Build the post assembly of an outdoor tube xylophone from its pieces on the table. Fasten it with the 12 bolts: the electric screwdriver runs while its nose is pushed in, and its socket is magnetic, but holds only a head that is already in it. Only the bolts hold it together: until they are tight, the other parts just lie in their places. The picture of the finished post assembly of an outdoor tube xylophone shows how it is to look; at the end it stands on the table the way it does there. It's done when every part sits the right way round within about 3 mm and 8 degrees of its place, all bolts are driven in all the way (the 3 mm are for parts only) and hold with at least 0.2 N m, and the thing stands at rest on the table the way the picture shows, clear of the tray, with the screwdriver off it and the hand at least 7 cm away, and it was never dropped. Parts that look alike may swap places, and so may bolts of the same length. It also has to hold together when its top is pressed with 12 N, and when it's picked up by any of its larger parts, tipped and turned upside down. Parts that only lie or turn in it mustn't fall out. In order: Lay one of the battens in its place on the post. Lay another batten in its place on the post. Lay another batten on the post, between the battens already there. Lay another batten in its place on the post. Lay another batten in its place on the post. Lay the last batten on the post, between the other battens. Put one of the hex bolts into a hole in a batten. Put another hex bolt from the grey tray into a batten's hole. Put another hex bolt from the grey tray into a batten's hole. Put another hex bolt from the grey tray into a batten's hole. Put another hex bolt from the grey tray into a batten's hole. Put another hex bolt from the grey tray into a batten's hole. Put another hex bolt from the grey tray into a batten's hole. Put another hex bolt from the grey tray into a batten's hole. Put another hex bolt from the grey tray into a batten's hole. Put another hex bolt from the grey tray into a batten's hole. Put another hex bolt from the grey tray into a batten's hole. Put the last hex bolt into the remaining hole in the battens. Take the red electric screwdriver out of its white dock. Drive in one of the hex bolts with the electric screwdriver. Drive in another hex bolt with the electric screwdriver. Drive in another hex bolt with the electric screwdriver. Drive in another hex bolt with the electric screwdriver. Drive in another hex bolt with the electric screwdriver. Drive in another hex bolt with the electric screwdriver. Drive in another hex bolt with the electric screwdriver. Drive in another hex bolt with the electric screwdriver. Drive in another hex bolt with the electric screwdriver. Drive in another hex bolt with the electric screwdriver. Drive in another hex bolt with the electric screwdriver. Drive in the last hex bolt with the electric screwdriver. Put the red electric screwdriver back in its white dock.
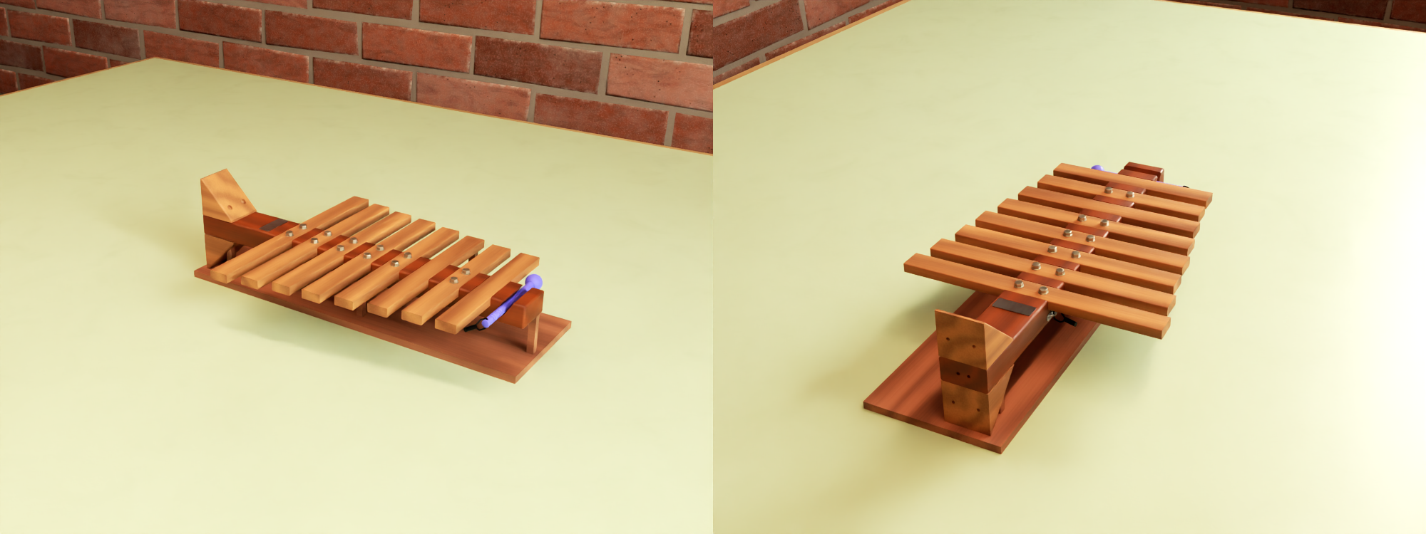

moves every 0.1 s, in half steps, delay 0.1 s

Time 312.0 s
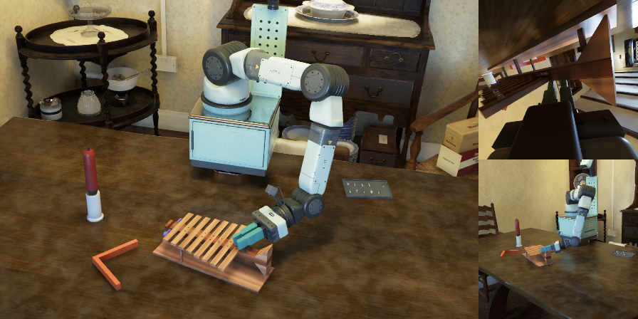C531 R512748555418523448552491415012e567659615

R529466524507482491500
R544468536512470487510
R554474547517460481500
R563480554523454479504
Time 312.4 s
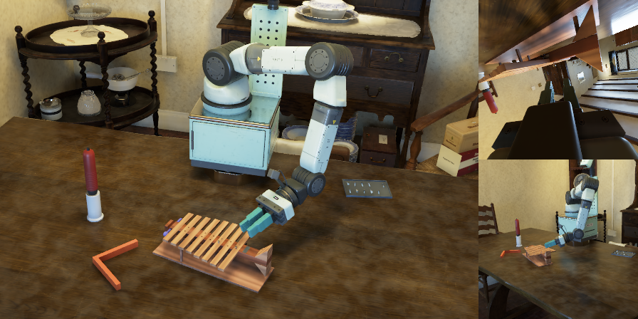C531 R519741561430533437564492424022e570647622

R574486566529452479500
R579490570529454481504
R585494574530456483500
R586498572531460485503
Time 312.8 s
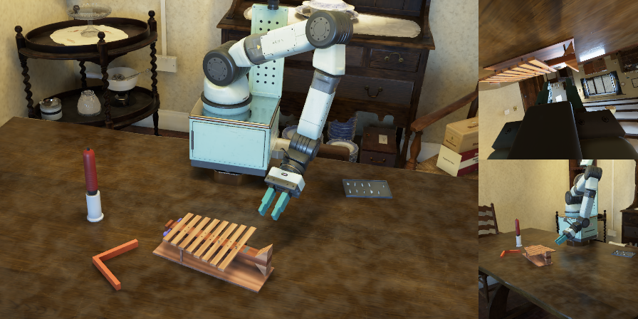C531 R535738575459555427585494448030e569629634

R589500573531462487500
R588504571528466490504
R591506572529470492500
R588508571530472494503e490468537
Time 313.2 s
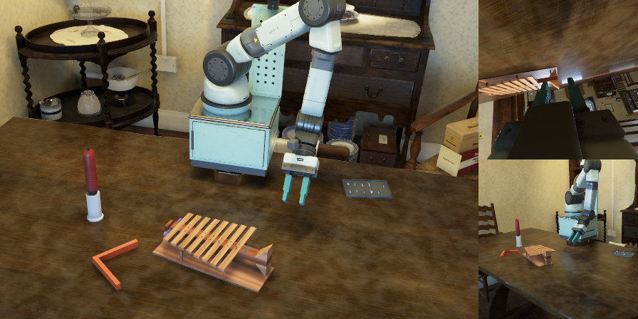C531 R554738591484573433596495472037e564616641

R588512571530474496500
R589516575530476496500
R589516573528480496500
R588516575529480498500
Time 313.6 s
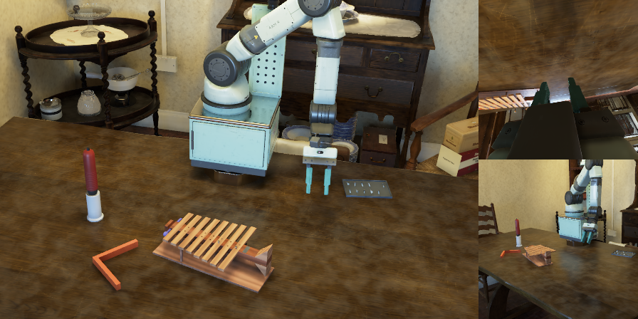C531 R572741606497586449599496488040e563611649

R590516577532482500500
R589520575532484502505e509508501
R586524572532484502500
R584526570532486502500
